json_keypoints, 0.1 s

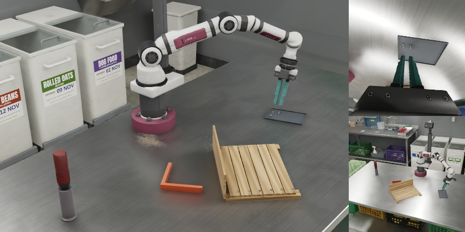R 329 367 59, -2 -29 -96, 95 30 -12, 10. Camera 1293 -1259 952, -61 65 -45, 74 67 -3
{"arm": {"points": [331.8, 402.7, 173.3, 314.7, 362.8, 60.4, 343.1, 372.0, 56.9]}}

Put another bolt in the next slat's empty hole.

{"arm": {"points": [316.1, 427.7, 170.2, 309.3, 391.7, 54.9, 338.2, 399.9, 54.6]}}
